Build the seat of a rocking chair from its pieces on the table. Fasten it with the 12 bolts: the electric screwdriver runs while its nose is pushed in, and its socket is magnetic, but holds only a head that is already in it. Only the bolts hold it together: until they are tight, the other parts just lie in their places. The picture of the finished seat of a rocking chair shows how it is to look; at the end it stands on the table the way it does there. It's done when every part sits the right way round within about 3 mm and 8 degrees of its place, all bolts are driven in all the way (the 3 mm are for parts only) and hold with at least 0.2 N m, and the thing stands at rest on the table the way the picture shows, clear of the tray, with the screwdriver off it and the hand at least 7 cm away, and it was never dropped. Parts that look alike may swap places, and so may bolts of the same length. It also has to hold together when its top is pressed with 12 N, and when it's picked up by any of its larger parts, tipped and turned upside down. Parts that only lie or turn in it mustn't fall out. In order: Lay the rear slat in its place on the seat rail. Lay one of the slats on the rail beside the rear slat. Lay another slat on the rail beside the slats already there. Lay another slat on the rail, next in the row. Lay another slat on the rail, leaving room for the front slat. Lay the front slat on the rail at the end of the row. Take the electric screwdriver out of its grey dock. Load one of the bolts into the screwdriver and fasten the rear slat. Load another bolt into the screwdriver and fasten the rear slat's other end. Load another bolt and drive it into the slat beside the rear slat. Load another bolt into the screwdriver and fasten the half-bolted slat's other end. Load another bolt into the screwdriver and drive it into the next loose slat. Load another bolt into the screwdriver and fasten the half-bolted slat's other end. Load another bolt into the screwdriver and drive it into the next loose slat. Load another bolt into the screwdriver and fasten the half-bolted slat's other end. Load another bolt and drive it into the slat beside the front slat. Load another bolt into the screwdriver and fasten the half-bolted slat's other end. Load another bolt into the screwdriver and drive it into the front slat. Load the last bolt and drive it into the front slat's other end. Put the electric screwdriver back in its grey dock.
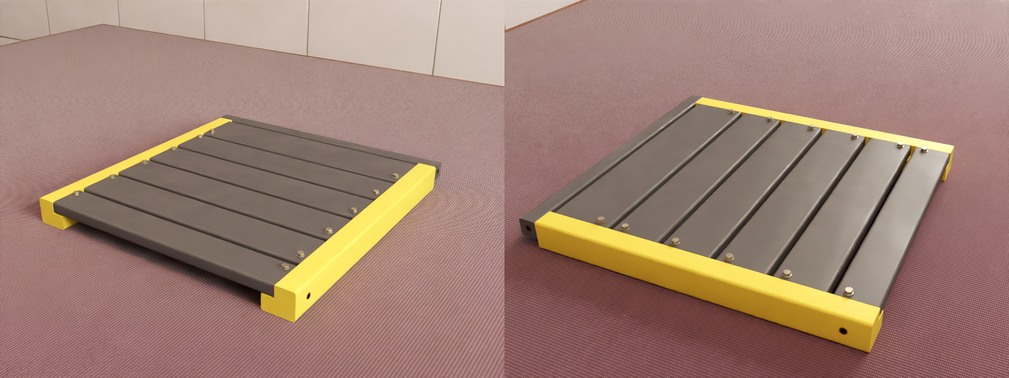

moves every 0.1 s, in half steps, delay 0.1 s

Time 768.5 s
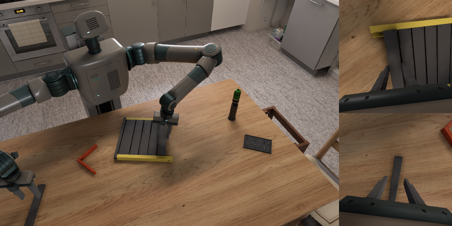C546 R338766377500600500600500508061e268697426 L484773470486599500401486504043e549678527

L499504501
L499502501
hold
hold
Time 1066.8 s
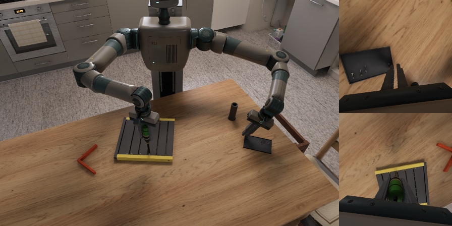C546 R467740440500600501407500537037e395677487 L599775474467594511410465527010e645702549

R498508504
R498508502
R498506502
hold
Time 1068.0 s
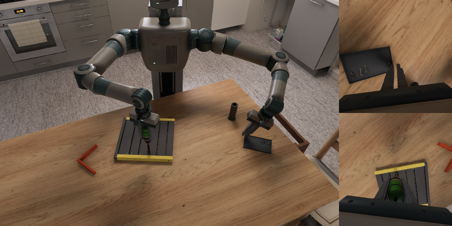C546 R467742440500600500407500537037e396681487 L599775475467594511410465527010e645704549

hold
hold
R498508502
hold
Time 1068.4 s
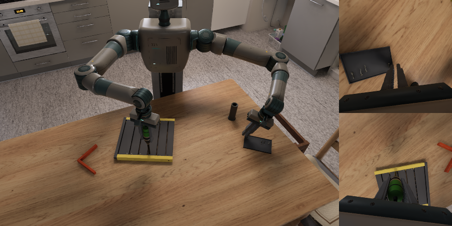C546 R467742440500600500407500537037e396681487 L599775475467594511410465527010e645704549

hold
hold
hold
hold
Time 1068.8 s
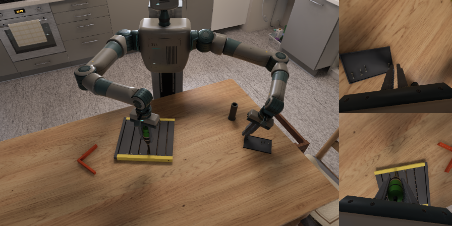C546 R467742440500600500407500536037e396681487 L599775475467594511410465527010e645704549

hold
hold
Re504516496
R498508504 Le498502496
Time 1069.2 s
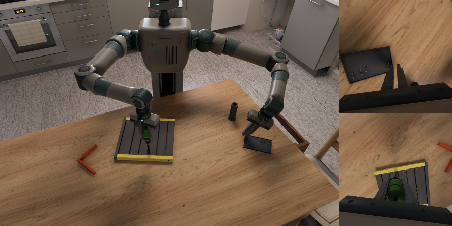C546 R467742440500600500407500536037e396682487 L599775475467594511410465527010e645704549

Re504514498
hold
R498506502
hold
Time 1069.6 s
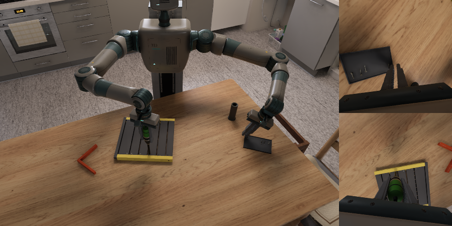C546 R467742440500600500407500537037e396683487 L599775475467594511410465527010e645705549

R498508504
hold
hold
R498510502
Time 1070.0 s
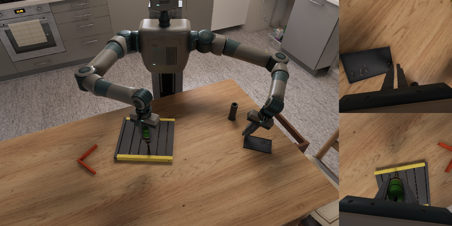C546 R467742440500600500407500536037e396683487 L599775475467594511410465527010e645704549

hold
hold
hold
hold
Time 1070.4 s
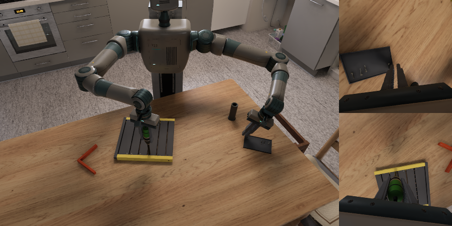C546 R467743440500600500407500536037e396683487 L599775475467594511410465527010e645705549

hold
hold
R498508504
hold
